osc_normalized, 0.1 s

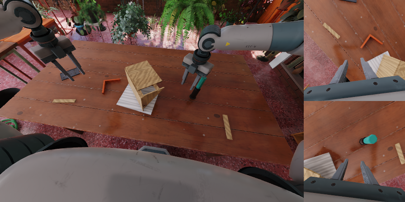R 545 -137 181, 0 1 -100, -58 -81 -1, 50. L 456 460 257, 0 0 -100, 86 -50 0, 50. Base. Camera 123 12 635, 52 8 -85, 15 -99 0

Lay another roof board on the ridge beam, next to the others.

[-0.040, -0.136, -0.037, 0.005, 0.000, 0.069, 0.22, 0.000, 0.000, 0.000, 0.000, 0.000, 0.000, 0.21, 0.000, 0.000, 0.000]
